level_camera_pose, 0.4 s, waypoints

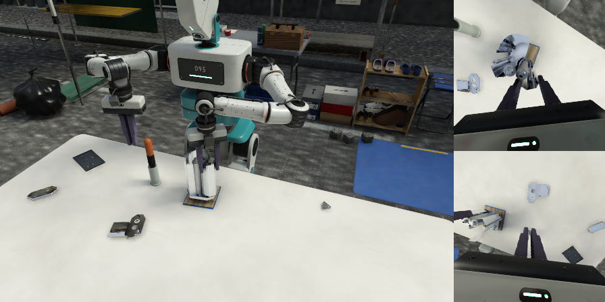R -343 592 907, 0 100 -1, -100 0 9, 8. L -80 703 891, 0 100 0, 97 0 25, 48. Base. Camera 887, -1 58 82, 100 2 0
R414648477500600499400500509008 L480676473500600500597500525048 B500500500

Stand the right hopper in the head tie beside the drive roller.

R414648477500600499400500509009 L479676473501600500597500525038
